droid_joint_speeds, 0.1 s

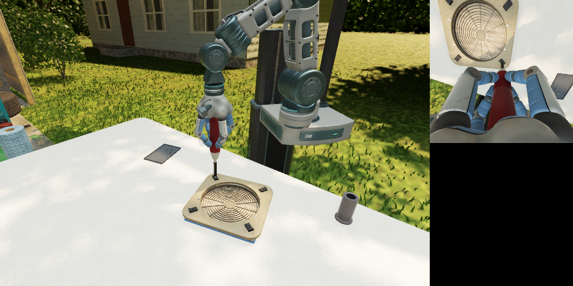R joints 35 50 4 128 0 50 78, 220 -380 178, 0 2 -100, -96 -29 0, 26, tips 0 -20 156, 23 0 156, 0 25 156, -23 0 157. Torso joints 592. Base. Camera 879 -498 523, -87 15 -47, 17 98 0

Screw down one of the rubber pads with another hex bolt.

[-0.03, -0.02, 0.04, -0.01, 0.00, -0.03, 0.05, 0.93, 0.000, 0.000, 0.000, 0.000, 0.000, 0.000, 0.000, 0.000, 0.000, 0.000, 0.010, 0.001, 0.000, 0.000, 0.000, 0.00]
